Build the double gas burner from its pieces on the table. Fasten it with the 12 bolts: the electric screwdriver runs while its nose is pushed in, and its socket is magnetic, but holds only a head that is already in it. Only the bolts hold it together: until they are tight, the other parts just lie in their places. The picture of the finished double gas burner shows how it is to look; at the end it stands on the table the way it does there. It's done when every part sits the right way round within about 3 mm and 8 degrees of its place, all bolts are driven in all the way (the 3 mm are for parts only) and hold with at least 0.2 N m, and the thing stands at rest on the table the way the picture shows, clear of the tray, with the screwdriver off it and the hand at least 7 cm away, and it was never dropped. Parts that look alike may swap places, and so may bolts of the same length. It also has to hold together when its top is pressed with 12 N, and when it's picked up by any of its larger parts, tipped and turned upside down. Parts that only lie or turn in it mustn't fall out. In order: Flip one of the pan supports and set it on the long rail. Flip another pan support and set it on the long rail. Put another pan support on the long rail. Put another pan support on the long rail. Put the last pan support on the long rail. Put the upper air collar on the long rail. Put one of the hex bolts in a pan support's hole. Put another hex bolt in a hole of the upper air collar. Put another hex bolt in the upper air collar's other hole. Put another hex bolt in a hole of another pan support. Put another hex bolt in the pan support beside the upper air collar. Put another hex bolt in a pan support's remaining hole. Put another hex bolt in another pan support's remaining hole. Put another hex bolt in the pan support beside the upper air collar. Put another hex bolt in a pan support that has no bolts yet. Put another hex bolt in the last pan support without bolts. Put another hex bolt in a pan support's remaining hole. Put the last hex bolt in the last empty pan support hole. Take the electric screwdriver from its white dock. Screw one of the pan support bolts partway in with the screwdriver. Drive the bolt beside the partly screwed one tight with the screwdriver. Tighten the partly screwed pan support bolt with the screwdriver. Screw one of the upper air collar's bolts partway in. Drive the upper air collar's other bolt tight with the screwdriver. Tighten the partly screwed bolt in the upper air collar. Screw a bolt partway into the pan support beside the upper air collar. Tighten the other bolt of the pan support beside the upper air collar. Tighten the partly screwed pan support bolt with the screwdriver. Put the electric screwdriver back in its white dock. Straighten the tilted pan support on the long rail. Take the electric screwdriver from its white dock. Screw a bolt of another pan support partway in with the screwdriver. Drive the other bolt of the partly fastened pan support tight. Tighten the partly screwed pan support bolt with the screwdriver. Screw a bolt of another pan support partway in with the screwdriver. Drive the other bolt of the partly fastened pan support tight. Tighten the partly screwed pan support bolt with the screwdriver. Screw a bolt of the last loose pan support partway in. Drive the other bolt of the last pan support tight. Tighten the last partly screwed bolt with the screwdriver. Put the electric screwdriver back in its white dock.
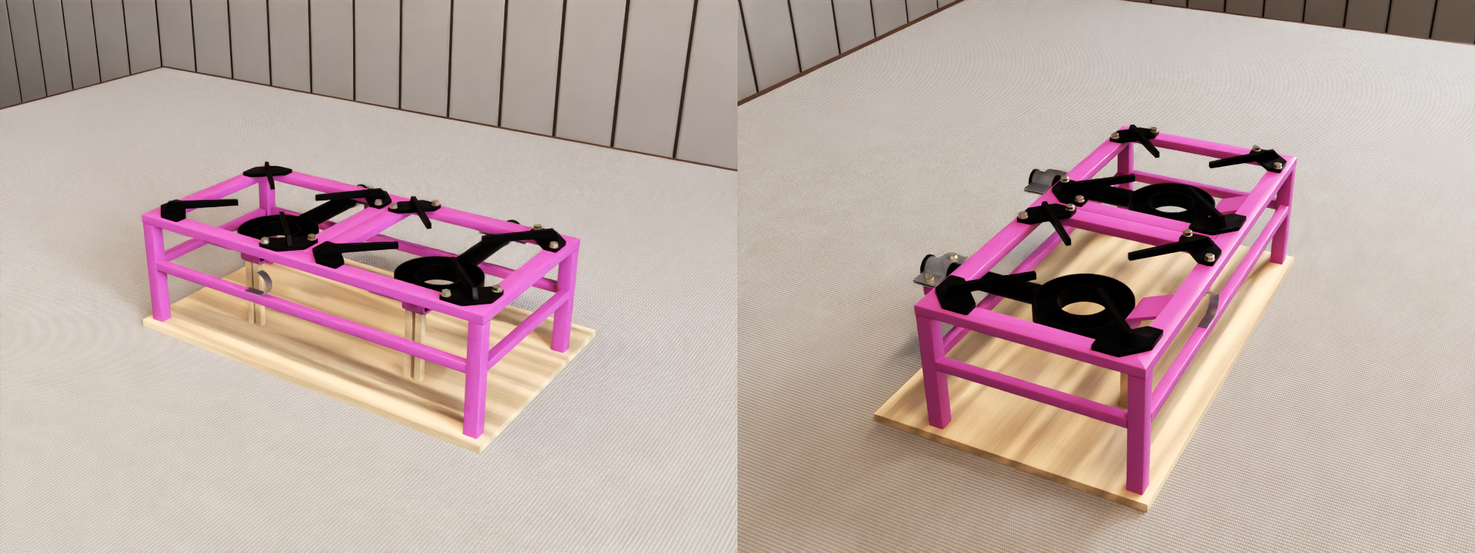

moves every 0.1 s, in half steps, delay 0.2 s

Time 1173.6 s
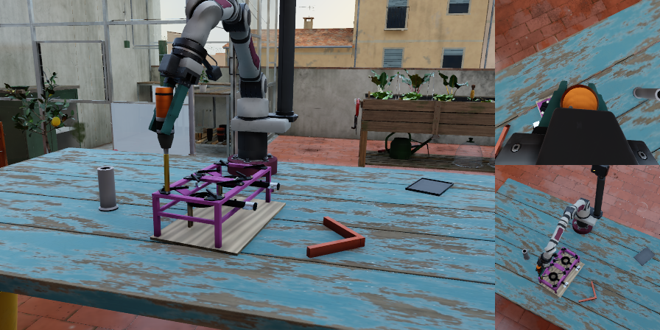C514 R460529452467590470432500574035

hold
hold
hold
hold
